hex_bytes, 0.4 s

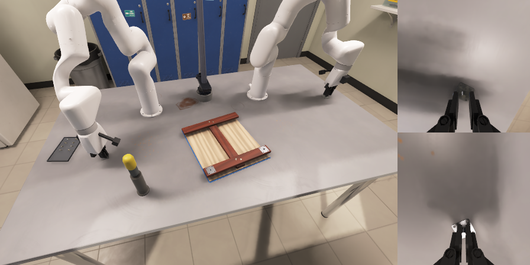R -441 629 508, 0 100 0, -9 0 -100, 6. L 777 618 953, 0 100 0, 91 0 42, 18. Camera 658, -1 71 71, 100 2 0

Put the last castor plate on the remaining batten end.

800800800800800800FFF800801836800800800CC3
